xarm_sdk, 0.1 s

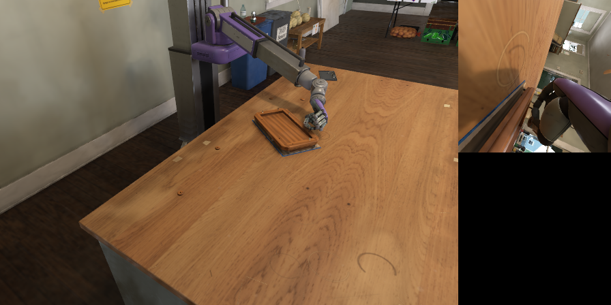R 781 -419 54, -31 -86 -41, 94 -34 0, 0, tips 18 42 103, 20 54 103, 7 34 79, -9 30 71, -17 31 64. Base. Camera 1133 -1475 698, -47 67 -58, 82 57 -2
arm.set_servo_cartesian([781.0, -419.2, 53.8, -179.8, 65.9, 70.3])
arm.set_gripper_position(0)
arm.move_thumb(17.6, 42.4, 102.8)
arm.move_index(19.6, 53.8, 102.6)
arm.move_middle(6.8, 33.9, 79.3)
arm.move_ring(-8.7, 29.7, 71.0)
arm.move_little(-17.5, 31.4, 63.7)
base.move(0.0, 0.0, 0.0)

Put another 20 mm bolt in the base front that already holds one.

arm.set_servo_cartesian([781.5, -419.0, 52.6, -179.8, 65.9, 70.4])
arm.move_thumb(17.7, 43.7, 103.0)
arm.move_index(19.6, 53.1, 101.9)
arm.move_middle(6.8, 34.0, 79.9)
arm.move_ring(-8.4, 29.5, 70.0)
arm.move_little(-16.2, 30.9, 64.1)
